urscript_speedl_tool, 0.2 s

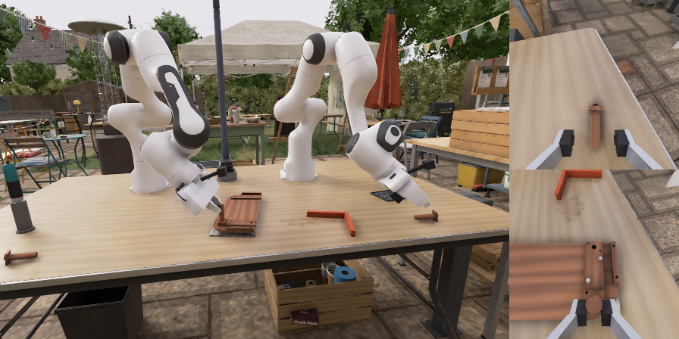R -119 306 746, 70 71 -6, -10 1 -100, 14. L 509 313 780, 75 65 -13, -17 0 -99, 44. Camera 380, -1 25 97, 100 3 0

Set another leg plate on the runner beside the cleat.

speedl(in_tool([0.000, 0.000, 0.000, 0.00, 0.00, 0.00]), a=5) # right
rq_move(255) # right
speedl(in_tool([-0.046, 0.005, 0.037, 0.00, 0.00, 0.00]), a=5) # left
rq_move(153) # left
